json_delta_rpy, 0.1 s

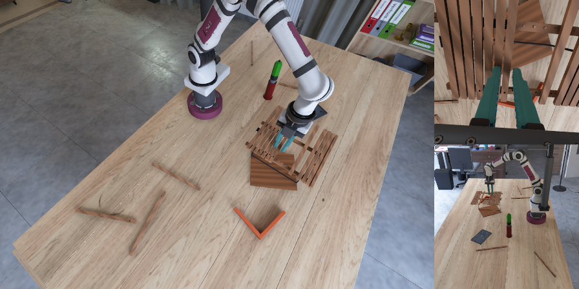R 406 -118 184, 0 -6 -100, 100 -3 0, 17. Camera 410 -489 725, -28 41 -87, 82 57 0

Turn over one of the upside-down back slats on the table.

{"arm": {"position": {"x": 1.4, "y": 4.1, "z": 8.0}}}
